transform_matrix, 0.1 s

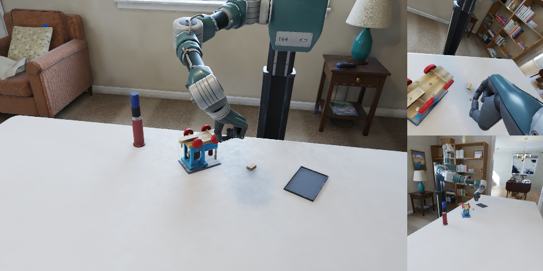R 558 -188 143, -2 -7 -100, -69 72 -4, 0, tips 17 39 106, 19 52 108, 7 43 71, -10 41 63, -21 40 57. Base. Camera 1398 -135 662, -85 -13 -51, -15 99 1
matrix: -0.722 -0.692 -0.021 0.558 -0.689 0.721 -0.073 -0.188 0.066 -0.038 -0.997 0.143; gripper: 0.000; thumb: 0.017 0.039 0.106; index: 0.019 0.052 0.108; middle: 0.007 0.043 0.071; ring: -0.010 0.041 0.063; little: -0.021 0.040 0.057
base: 0.000 0.000 0.000

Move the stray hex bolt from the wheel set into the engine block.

matrix: -0.715 -0.699 -0.032 0.567 -0.692 0.713 -0.109 -0.173 0.100 -0.056 -0.993 0.124; thumb: 0.017 0.039 0.105; index: 0.019 0.051 0.107; middle: 0.006 0.044 0.070; ring: -0.010 0.041 0.062; little: -0.021 0.040 0.056
